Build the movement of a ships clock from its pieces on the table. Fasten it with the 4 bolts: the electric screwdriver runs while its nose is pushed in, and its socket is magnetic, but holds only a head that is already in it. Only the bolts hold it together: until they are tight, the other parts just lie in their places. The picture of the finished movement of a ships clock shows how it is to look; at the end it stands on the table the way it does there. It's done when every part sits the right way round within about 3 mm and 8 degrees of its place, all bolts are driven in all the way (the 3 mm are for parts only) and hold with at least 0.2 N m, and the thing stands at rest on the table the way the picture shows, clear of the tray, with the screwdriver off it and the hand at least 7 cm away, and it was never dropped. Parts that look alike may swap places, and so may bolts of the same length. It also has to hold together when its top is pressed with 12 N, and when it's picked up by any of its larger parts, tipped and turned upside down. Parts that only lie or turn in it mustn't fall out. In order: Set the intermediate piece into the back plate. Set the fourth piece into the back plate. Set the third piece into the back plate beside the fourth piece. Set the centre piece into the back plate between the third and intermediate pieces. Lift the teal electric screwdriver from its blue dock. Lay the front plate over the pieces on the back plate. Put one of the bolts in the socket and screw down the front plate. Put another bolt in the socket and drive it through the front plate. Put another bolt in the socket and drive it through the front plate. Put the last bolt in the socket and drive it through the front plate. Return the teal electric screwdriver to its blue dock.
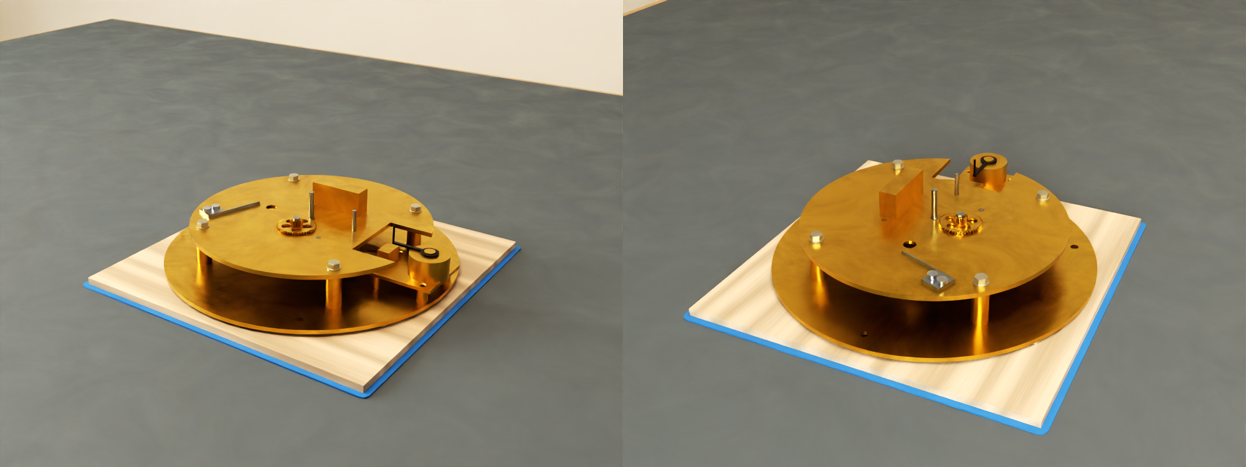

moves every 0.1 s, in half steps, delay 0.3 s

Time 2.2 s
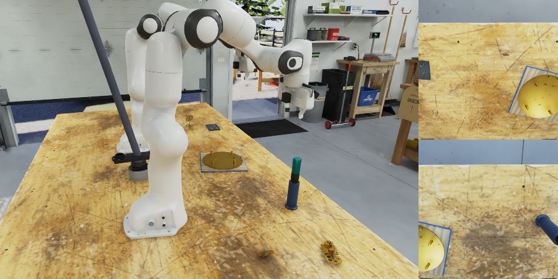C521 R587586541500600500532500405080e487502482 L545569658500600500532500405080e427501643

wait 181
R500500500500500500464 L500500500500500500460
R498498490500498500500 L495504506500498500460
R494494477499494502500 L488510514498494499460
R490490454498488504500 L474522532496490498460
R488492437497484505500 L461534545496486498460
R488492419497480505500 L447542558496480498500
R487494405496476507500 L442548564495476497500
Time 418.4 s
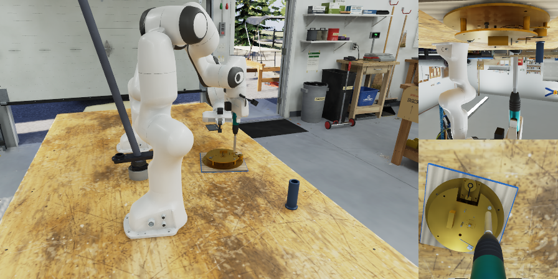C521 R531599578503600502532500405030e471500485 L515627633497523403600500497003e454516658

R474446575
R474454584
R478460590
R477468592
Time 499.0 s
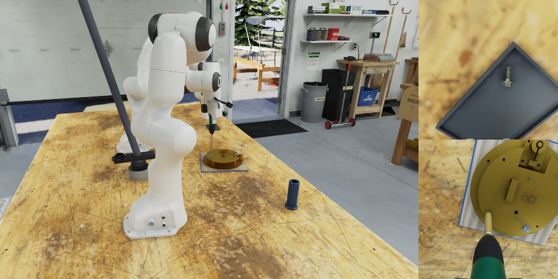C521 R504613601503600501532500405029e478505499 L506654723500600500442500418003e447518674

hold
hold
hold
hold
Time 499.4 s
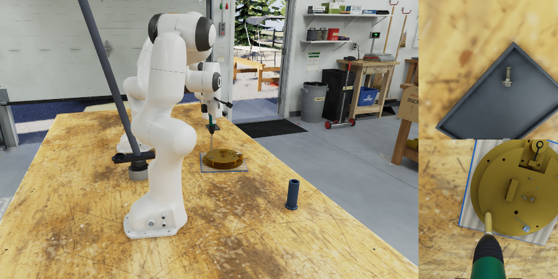C521 R504613601503600501532500405029e478505499 L506654723500600500442500418003e447518674

hold
hold
hold
hold
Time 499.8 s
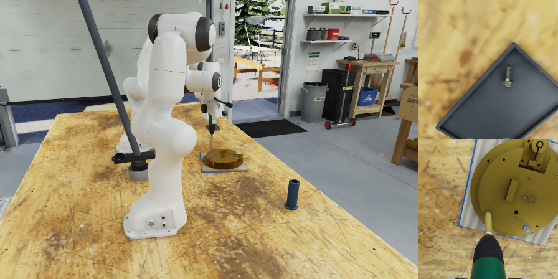C521 R504613601503600501532500405029e478505499 L506654723500600500442500418003e447518674

hold
hold
hold
hold
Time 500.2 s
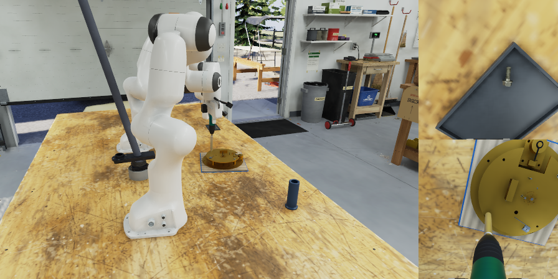C521 R504613601503600501532500405029e478505499 L506654723500600500442500418003e447518674

hold
hold
hold
hold
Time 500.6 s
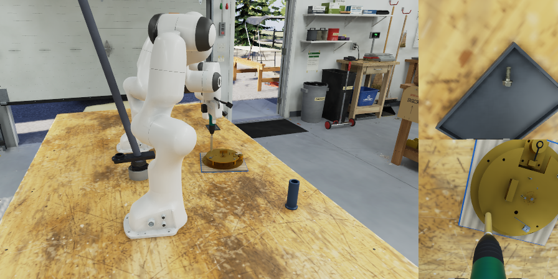C521 R504613601503600501532500405029e478505499 L506654723500600500442500418003e447518674

hold
hold
hold
hold
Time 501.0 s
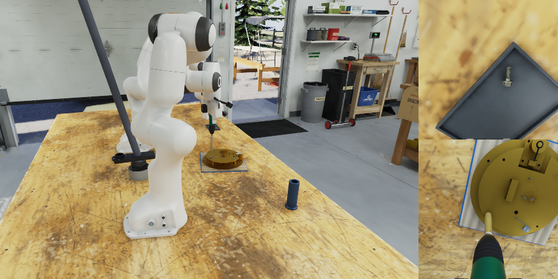C521 R504613601503600501532500405029e478505499 L506654723500600500442500418003e447518674

hold
hold
hold
hold
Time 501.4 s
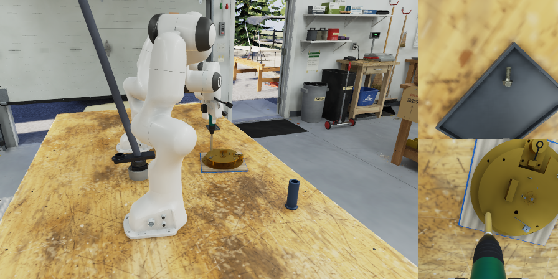C521 R504613601503600501532500405029e478505499 L506654723500600500442500418003e447518674

hold
hold
hold
hold
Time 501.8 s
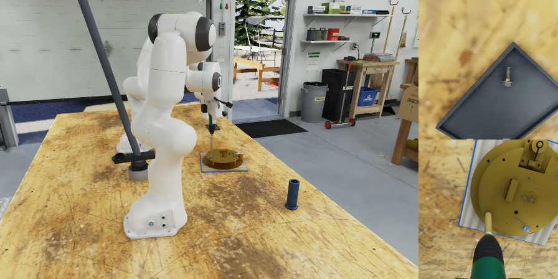C521 R504613601503600501532500405029e478505499 L506654723500600500442500418003e447518674

hold
hold
hold
hold
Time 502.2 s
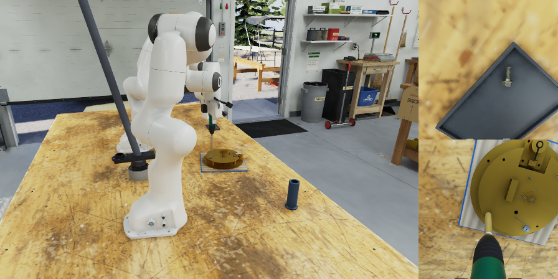C521 R504613601503600501532500405029e478505499 L506654723500600500442500418003e447518674

hold
hold
hold
hold
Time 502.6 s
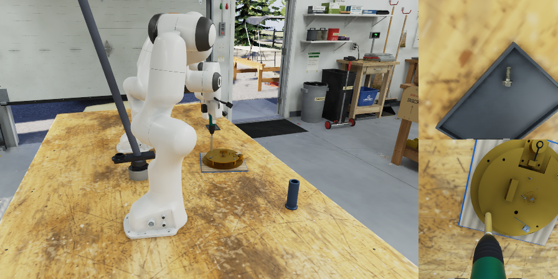C521 R504613601503600501532500405029e478505499 L506654723500600500442500418003e447518674

hold
hold
hold
hold
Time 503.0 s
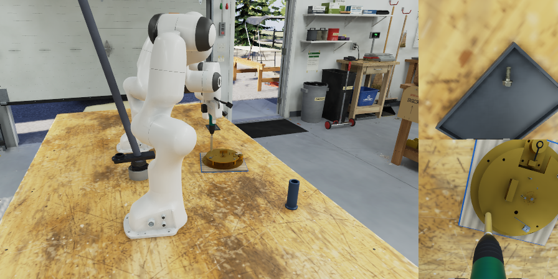C521 R504613601503600501532500405029e478505499 L506654723500600500442500418003e447518674

hold
hold
hold
hold
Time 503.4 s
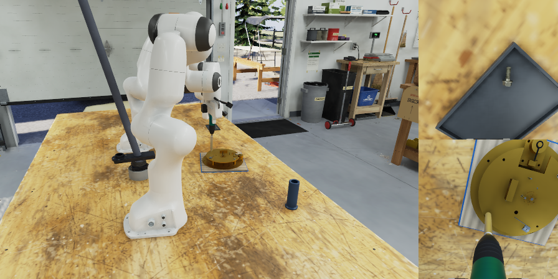C521 R504613601503600501532500405029e478505499 L506654723500600500442500418003e447518674

hold
hold
hold
hold
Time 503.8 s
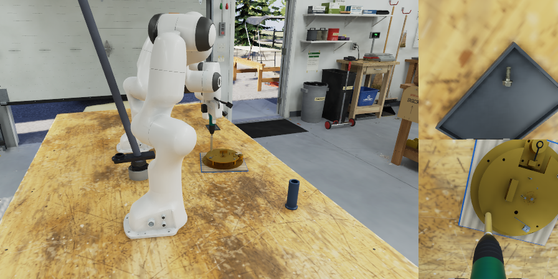C521 R504613601503600501532500405029e478505499 L506654723500600500442500418003e447518674

hold
hold
hold
hold
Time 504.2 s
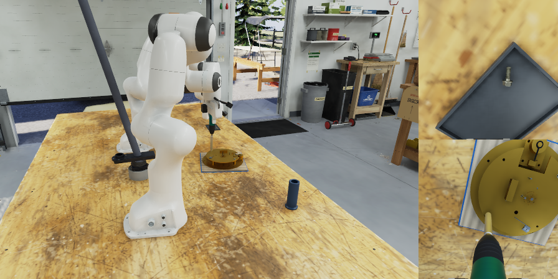C521 R504613601503600501532500405029e478505499 L506654723500600500442500418003e447518674

hold
hold
L501498498500498500500
L500490496500496500500
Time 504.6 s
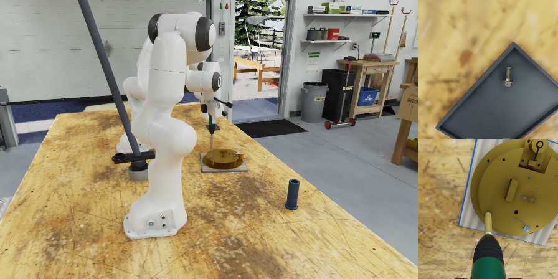C521 R504613601503600501532500405029e478505499 L506654723500600500442500418003e447518674

L501478489500492500500
R498506499 L503470472500482500500
L507466452500470500500
L510468433500454500500
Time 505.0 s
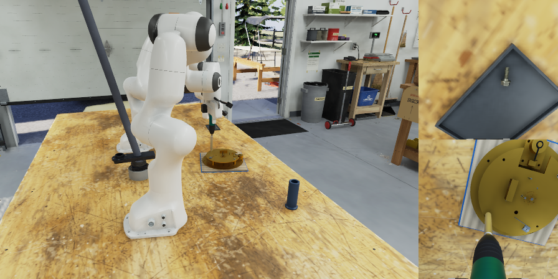C521 R504613601503600501532500405029e478505499 L506652722500600500445500417003e446517672

R501506498 L511472422500442500500
R501508498 L512476412499438502500
L513480407499436502500
R498508499 L512482405499434506500
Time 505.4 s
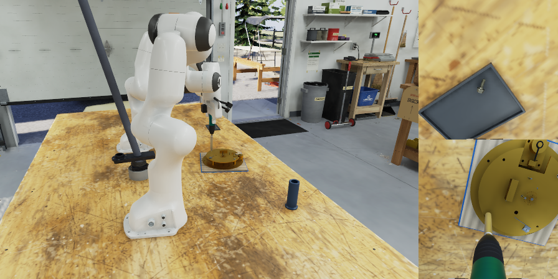C521 R504614601503600501532500405029e478505499 L508645709501600500475501403003e443511663

R498508499 L508482403497434514500
R498510499 L506478402491434527500
L505476401481434540500
R498510499 L506474399469434551500
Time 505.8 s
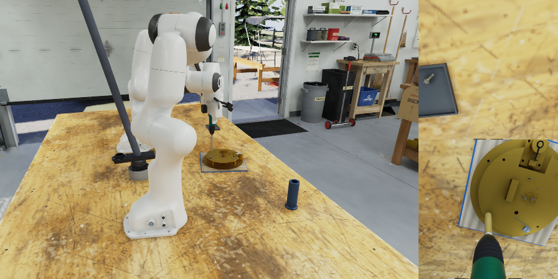C521 R504614601503600501532500405029e478505500 L510641688496600499525500403003e440507653

L506474395455434555500
R498510499 L507474395444434554500
L508472398436434550500
L510472399427434541500
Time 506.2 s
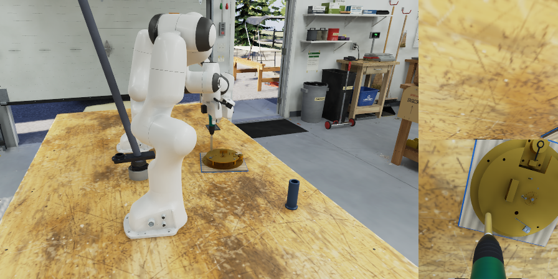C521 R503614601503600501532500405029e478505500 L511636666470591472569500427003e444508650

L514472404425434531500
L515476415431440520500
L516480431440450511500
L509486453457462505500
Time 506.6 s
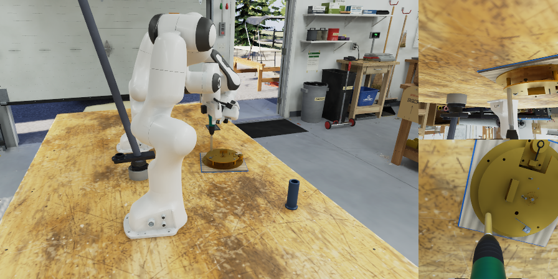C521 R503615601503600501532500405029e478505500 L513630644473555421595501468003e451514655

L505492473472476501500
R498508499 L503496490487488500500
hold
hold
